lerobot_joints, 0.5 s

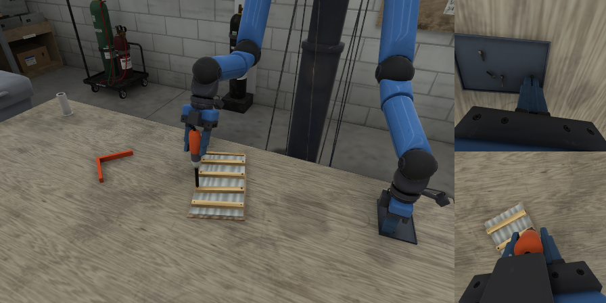R joints -2 21 83 -1 -82 -1, 645 -200 177, 37 -1 -93, 5 -100 3, 39. L joints 17 26 49 0 -75 -108, 545 361 15, 0 1 -100, 100 -2 0, 2. Torso joints 762. Base. Camera 1239 183 665, -74 -35 -58, -43 90 1
{"right_j1.pos": -1.9, "right_j2.pos": 21.3, "right_j3.pos": 83.0, "right_j4.pos": -1.0, "right_j5.pos": -82.3, "right_j6.pos": -1.5, "right_grip.pos": 41, "left_j1.pos": 17.2, "left_j2.pos": 25.8, "left_j3.pos": 49.2, "left_j4.pos": -0.3, "left_j5.pos": -74.9, "left_j6.pos": -108.4, "left_grip.pos": 2, "t1.pos": 761.7, "forward.pos": 0.0, "left.pos": 0.0, "turn_left.pos": 0.0}

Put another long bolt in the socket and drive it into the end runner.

{"right_j1.pos": -1.9, "right_j2.pos": 21.5, "right_j3.pos": 81.3, "right_j4.pos": -0.8, "right_j5.pos": -81.2, "right_j6.pos": -1.4, "right_grip.pos": 1, "left_j1.pos": 17.1, "left_j2.pos": 26.4, "left_j3.pos": 48.0, "left_j4.pos": -0.3, "left_j5.pos": -74.4, "left_j6.pos": -108.3, "left_grip.pos": 0, "t1.pos": 761.1, "forward.pos": 0.0, "left.pos": 0.1, "turn_left.pos": 0.0}
